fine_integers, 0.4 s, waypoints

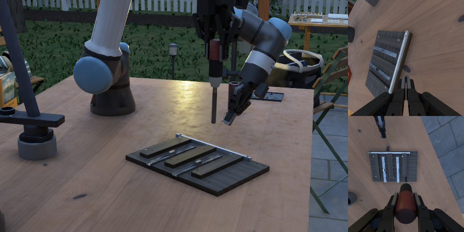R 481 -34 1075, 0 -1 -100, 87 -50 0, 31. L 487 197 845, -39 -46 -80, 15 83 -54, 2. Camera 687 -1263 1324, -23 92 -31, 97 24 0
48104,-3385,107483,27111,15740,-147,3118,48669,19662,84493,-3585,-26670,7541,161

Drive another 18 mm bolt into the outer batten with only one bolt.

48337,6340,108067,27175,15789,-59,996,49108,21403,85032,2935,-22176,8342,30
